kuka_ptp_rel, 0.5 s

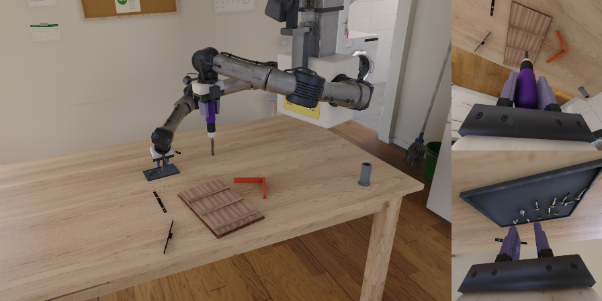R joints 77 34 -94 69 64 -98 -41, 613 -341 45, -10 -49 -87, 98 -21 0, 28. L joints 106 13 -85 72 103 -103 -28, 576 27 369, 0 0 -100, -100 -3 0, 35. Torso joints 418. Base. Camera 1201 984 763, -52 -73 -43, -80 60 -4

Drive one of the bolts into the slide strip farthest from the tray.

R: PTP_REL {A1 -0.83, A2 -0.34, A3 -0.07, A4 -0.49, A5 -0.39, A6 0.70, A7 0.23}
R: GRIP(8.0)
L: GRIP(1.4)
